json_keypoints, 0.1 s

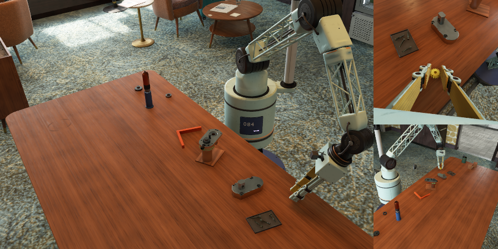R 759 127 47, -12 -50 -86, -98 22 1, 32. Base. Camera 1876 -179 1161, -82 -8 -57, -6 100 -6
{"arm": {"points": [773.0, 187.2, 149.7, 784.1, 121.5, 46.5, 732.9, 133.1, 46.9]}, "base": [0.0, 0.0, 0.000]}

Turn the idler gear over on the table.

{"arm": {"points": [781.5, 206.9, 133.3, 780.5, 125.3, 42.7, 739.1, 137.0, 42.8]}}
